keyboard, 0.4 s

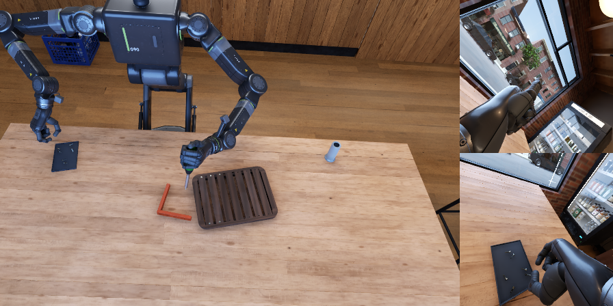R -677 1052 849, 23 97 -11, -57 4 -82, 3, tips 18 33 106, 18 60 108, 7 43 74, -10 40 66, -22 40 59. L -136 806 625, -96 -27 -13, -20 26 95, 0, tips 65 -95 79, 22 -36 71, 5 -33 68, -11 -28 62, -28 -39 73. Base. Camera 1881, 4 79 61, 100 -6 0

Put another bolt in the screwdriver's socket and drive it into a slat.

R> a2 f20 w1 e1 j1 L> d59 f18 s54 i4 q13 l2
